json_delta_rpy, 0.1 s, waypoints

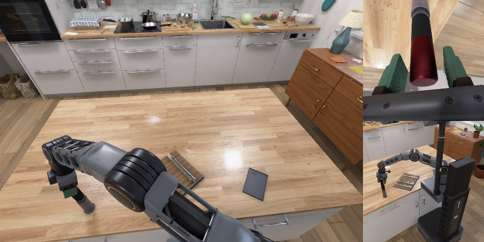R 363 553 212, -13 22 -97, -85 -53 -1, 57. Base. Camera 23 161 829, 73 -5 -68, -7 -100 0

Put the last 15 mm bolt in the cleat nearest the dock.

{"arm": {"position": {"x": 0.2, "y": 0.6, "z": 33.6}, "rotation": {"roll": -0.2, "pitch": 0.5, "yaw": 0.0}}}
